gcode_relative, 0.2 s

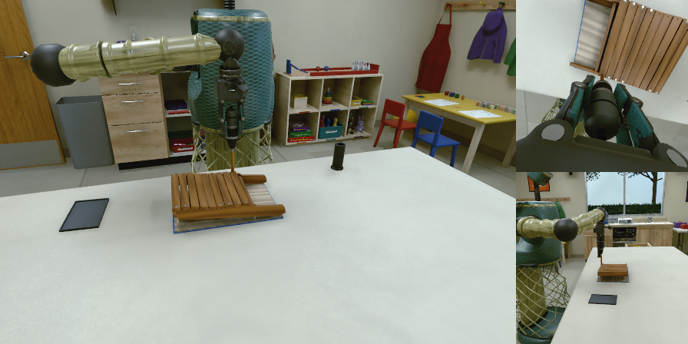R 549 -1 212, 0 1 -100, 18 -98 -1, 35. Base. Camera 1463 4 517, -89 8 -45, 8 100 2

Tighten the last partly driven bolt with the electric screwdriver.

G91 G1 X0.9 Y1.2 Z-1.0 A0.0 B0.0 C0.0 S25.3
